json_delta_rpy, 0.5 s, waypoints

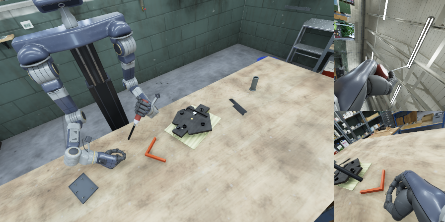R 435 -53 108, -39 72 -57, 92 37 -15, 0, tips 18 39 106, 20 51 108, 7 45 62, -10 43 56, -22 42 51. L 375 102 356, -13 -61 78, -96 -12 -26, 0, tips 36 -63 102, 20 -35 72, 5 -34 71, -9 -31 65, -22 -30 63. Base. Camera 1007 -14 829, -67 30 -68, 51 85 -12

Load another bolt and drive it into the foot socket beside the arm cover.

{"right": {"position": {"x": -10.3, "y": 44.7, "z": 41.8}, "rotation": {"roll": 2.1, "pitch": 0.6, "yaw": -1.4}, "thumb": {"thumb_x": 0.3, "thumb_y": 4.3, "thumb_z": -2.8}, "index": {"index_x": -0.2, "index_y": -3.7, "index_z": -2.0}, "middle": {"middle_x": 0.0, "middle_y": -0.7, "middle_z": 0.7}, "ring": {"ring_x": -0.2, "ring_y": 0.2, "ring_z": -0.4}, "little": {"little_x": 0.4, "little_y": 0.0, "little_z": 0.1}}, "left": {"position": {"x": -0.4, "y": 0.1, "z": 0.9}, "rotation": {"roll": 0.0, "pitch": -0.1, "yaw": 0.0}, "grip": 0.01, "thumb": {"thumb_x": -1.7, "thumb_y": -2.3, "thumb_z": -1.1}, "index": {"index_x": 1.0, "index_y": -9.1, "index_z": -15.9}, "middle": {"middle_x": -0.5, "middle_y": -12.0, "middle_z": -12.0}, "ring": {"ring_x": -2.0, "ring_y": -13.0, "ring_z": -12.0}, "little": {"little_x": 0.5, "little_y": -9.1, "little_z": -15.0}}, "base": {"forward": -0.1, "left": -0.1, "turn_left": 0.0}}
